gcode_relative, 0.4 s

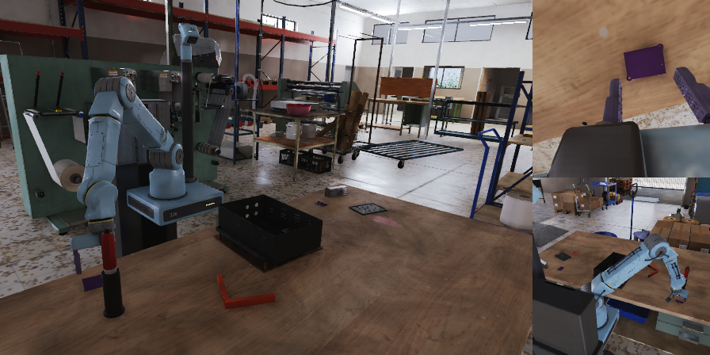R 436 -412 50, 30 -9 -95, -15 -99 5, 61. Base. Camera 1325 -721 559, -66 70 -28, 72 70 4

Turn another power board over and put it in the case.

G91 G1 X-3.2 Y-1.3 Z-12.9 A-1.5 B-11.9 C0.5 S60.7
